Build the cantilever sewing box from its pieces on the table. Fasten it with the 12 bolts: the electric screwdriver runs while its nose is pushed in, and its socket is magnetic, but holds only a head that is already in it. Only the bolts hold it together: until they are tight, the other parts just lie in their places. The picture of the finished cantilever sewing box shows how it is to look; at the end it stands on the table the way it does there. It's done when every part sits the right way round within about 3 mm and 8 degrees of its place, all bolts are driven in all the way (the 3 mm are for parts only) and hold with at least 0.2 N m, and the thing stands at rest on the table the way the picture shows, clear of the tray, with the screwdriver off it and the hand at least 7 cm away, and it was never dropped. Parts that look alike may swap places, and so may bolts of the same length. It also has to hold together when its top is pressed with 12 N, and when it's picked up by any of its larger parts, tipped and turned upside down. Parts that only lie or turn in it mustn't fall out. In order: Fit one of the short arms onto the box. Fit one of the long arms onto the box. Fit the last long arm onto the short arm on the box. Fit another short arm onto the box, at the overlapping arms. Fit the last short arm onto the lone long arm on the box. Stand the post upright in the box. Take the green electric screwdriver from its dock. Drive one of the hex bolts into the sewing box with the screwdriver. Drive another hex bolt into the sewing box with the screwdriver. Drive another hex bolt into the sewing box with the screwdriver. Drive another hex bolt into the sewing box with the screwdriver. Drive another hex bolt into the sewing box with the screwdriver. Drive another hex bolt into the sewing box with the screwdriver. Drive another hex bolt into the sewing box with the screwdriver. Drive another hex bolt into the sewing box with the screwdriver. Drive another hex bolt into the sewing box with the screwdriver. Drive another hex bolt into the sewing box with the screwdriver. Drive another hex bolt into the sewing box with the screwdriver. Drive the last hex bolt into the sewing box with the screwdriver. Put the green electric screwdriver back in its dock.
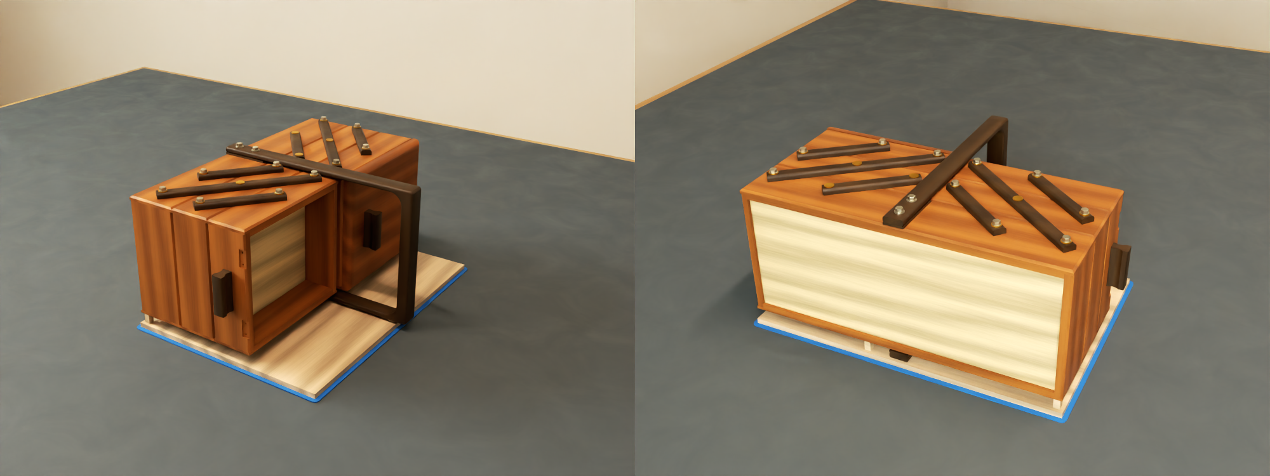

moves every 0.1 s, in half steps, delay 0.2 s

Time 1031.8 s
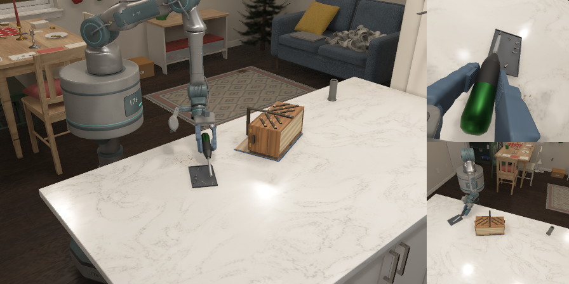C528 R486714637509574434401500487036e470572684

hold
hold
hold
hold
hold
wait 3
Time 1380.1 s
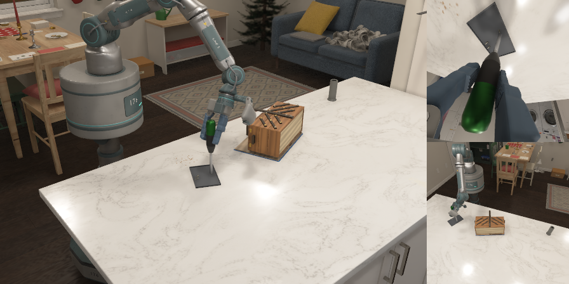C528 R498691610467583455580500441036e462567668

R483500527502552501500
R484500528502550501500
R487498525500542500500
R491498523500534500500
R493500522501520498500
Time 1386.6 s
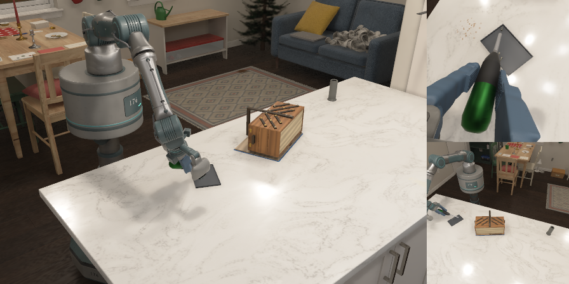C528 R474709590523584549577515438036e426591621

R493518502501496476500
R502522511499498487500
R506516512
hold
hold
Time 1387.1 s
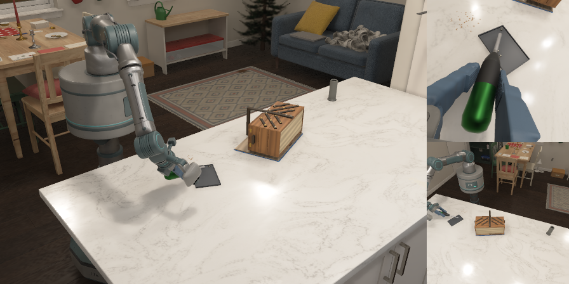C528 R473716590537577551581500441036e421597618

hold
hold
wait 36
R501498508
R507502518
R514506525
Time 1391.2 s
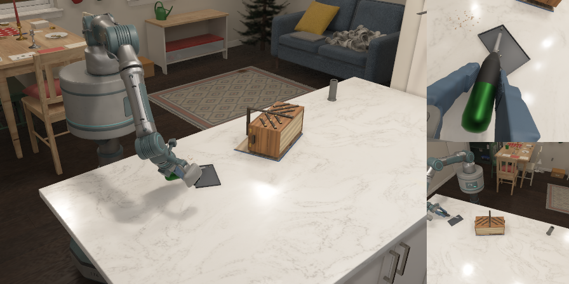C528 R473716590537578551581500441036e421597618

R515506526
R512504521
R508500516
R508498513
R509496514
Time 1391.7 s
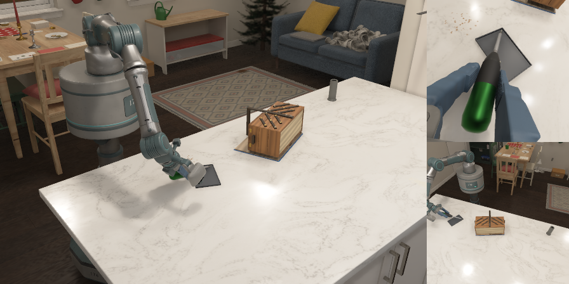C528 R476718595538577551581500441036e424597619

R506496512
R502496507
hold
hold
hold
hold
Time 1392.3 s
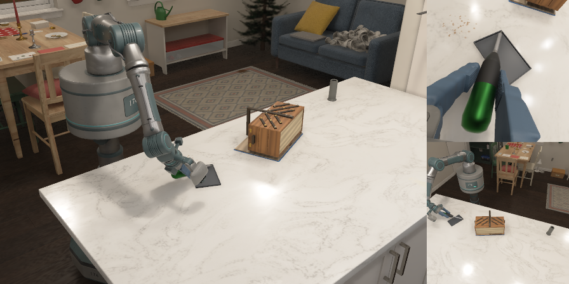C528 R478718597538577551581500441036e425596620

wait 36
R500494503
hold
hold
hold
hold
R499498502
hold
hold
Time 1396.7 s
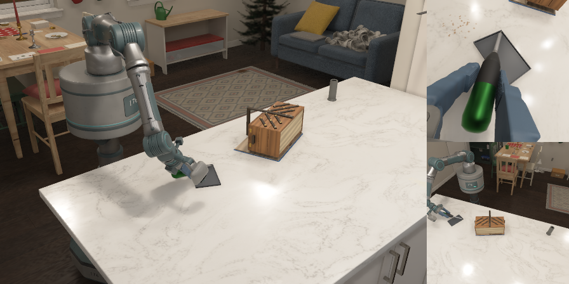C528 R478718596537577551581500441036e425596620

hold
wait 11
R499498504
R501500506
R501502506
hold
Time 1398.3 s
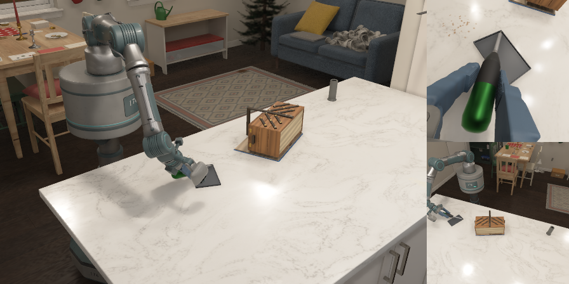C528 R478718596538577551581500441036e425596620

R501500506
R502500507
hold
hold
R501500508
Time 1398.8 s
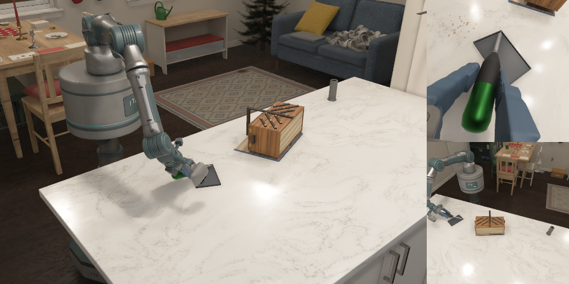C528 R478718597538577552581500441036e425597620

hold
hold
hold
R501502506
hold
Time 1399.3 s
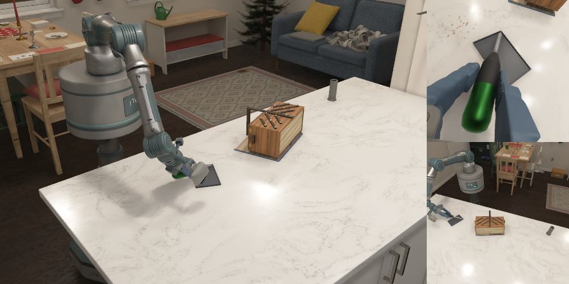C528 R479718597538577552581500441036e425597620

R501500508
hold
hold
hold
R502502507
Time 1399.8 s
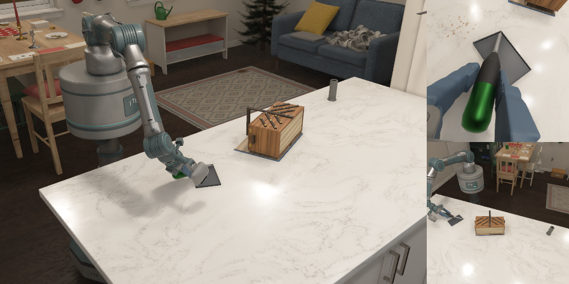C528 R479718597538577552581500441036e425597620

hold
hold
hold
hold
hold
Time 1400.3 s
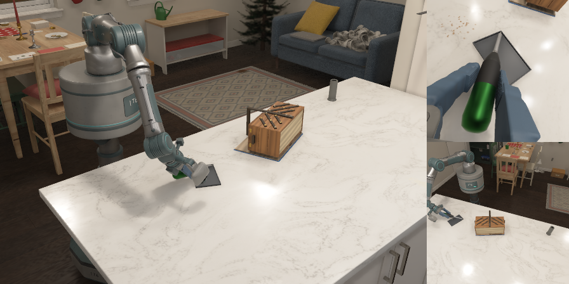C528 R479718597538576552581500441036e425597620

hold
hold
hold
hold
hold
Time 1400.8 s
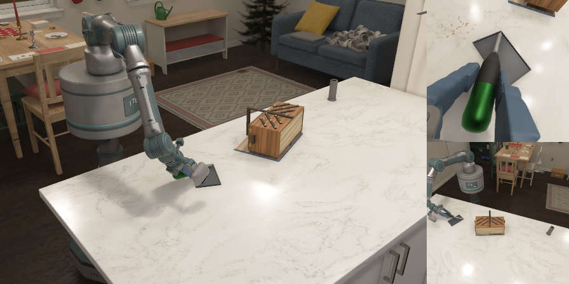C528 R479718597538576552581500441036e425597620

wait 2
R498496503
R492488497
R487480488
R479474477
R474474471
R474480471
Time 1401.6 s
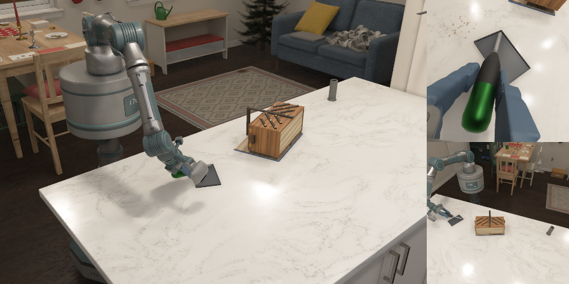C528 R477716595537578551581500441036e424595620

R478488476
R488494489
hold
hold
hold
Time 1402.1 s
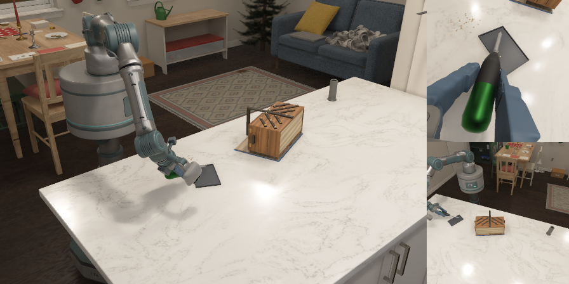C528 R473714590537578551581500441036e421596618

hold
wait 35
R499488502
R502462504498498499500
R510434507495494496500
R532412511489484492500
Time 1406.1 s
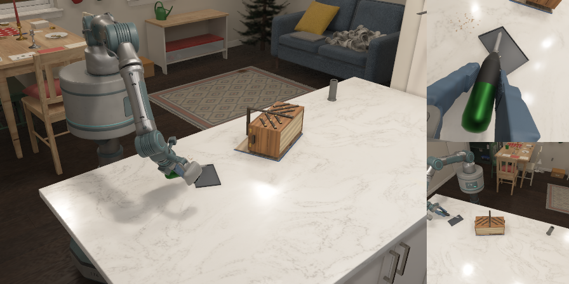C528 R473712590537578551581500441036e421593618

R553408519484474488500
R574412524477466483500
R585420530475460479500
R590424533474456478500
R589428538474454478500
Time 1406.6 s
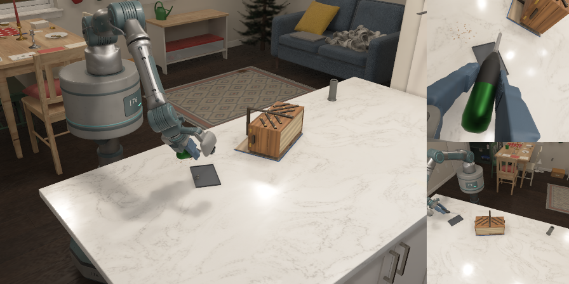C528 R488692594535581546591481463036e428576627

R588432542473454475500
R587436547475454477500
R587442551475454477500
R587446557475454477500
R584446564477454478500
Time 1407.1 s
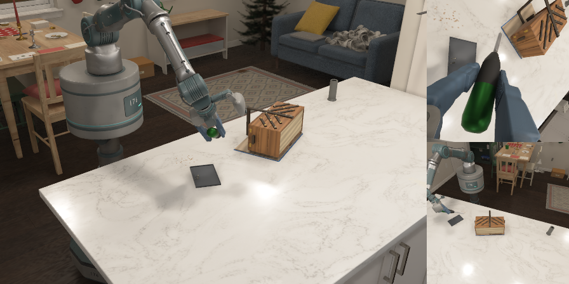C528 R510676605533585541591460509036e438567639

R584444569477454478500
R582446570477454478500
R582448575478454476500
R581448579478454476500
R580448581478452476500
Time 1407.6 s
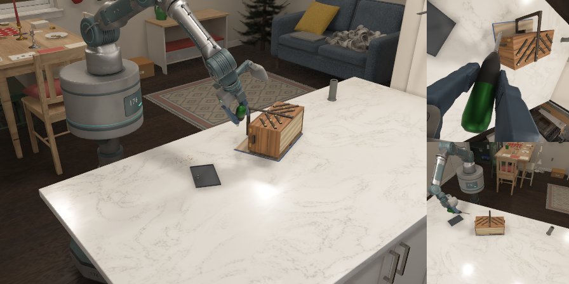C528 R532664622534586537569450552036e446560652

R577452584477452478500
R573456586477452478500
R570458591476450475500
R564460592476450475500
R559460595476448475500
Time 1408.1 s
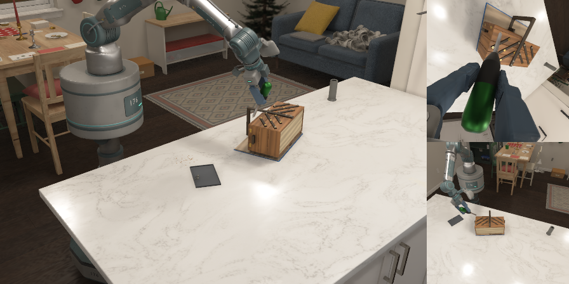C528 R551653643536587534529454584036e453556665

R558462597476448475500
R554468599476448475500
R549472598476448475500
R548474597476448475500
R546476593476450475500
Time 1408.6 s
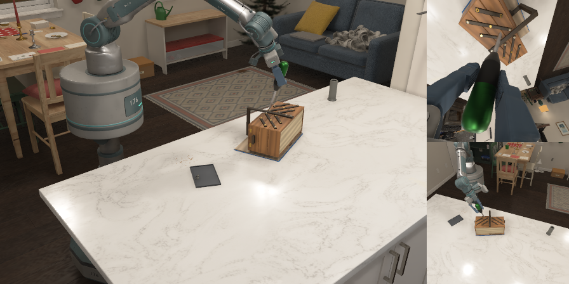C528 R566646667540586533478473594036e458554678

R545486588479454477500
R544494579483460480500
R546506566487470483500
R543516554491478488500
R527530535495488494500
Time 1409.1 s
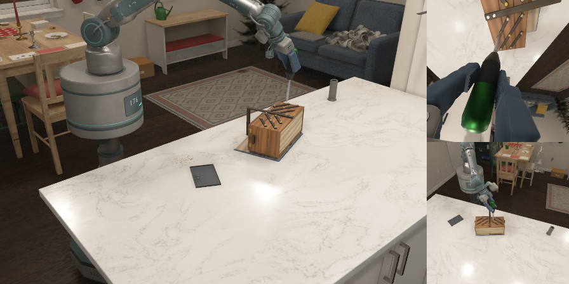C528 R579644688542584534442496581036e464557688

R509534514
R499522502
hold
hold
hold
